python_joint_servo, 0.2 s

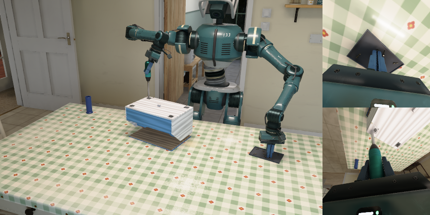R joints 115 73 -107 135 -102 103 -61, 358 -347 345, 21 -38 -90, 87 49 0, 34. L joints 58 45 -86 63 -102 63 35, 505 358 15, 0 0 -100, 25 -97 0, 2. Torso joints 472. Base. Camera 1869 269 757, -88 -31 -36, -33 94 0
right.servo_j([2.012, 1.278, -1.866, 2.356, -1.778, 1.802, -1.070])
right.gripper.move(0.034)
left.servo_j([1.010, 0.782, -1.507, 1.099, -1.787, 1.096, 0.608])
left.gripper.move(0.002)
torso.move(0.472)
base.move(0.000, 0.000, 0.000)

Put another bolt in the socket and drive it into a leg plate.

right.servo_j([2.032, 1.269, -1.844, 2.349, -1.751, 1.830, -1.077])
right.gripper.move(0.001)
left.servo_j([1.008, 0.779, -1.507, 1.093, -1.786, 1.092, 0.605])
left.gripper.move(0.005)
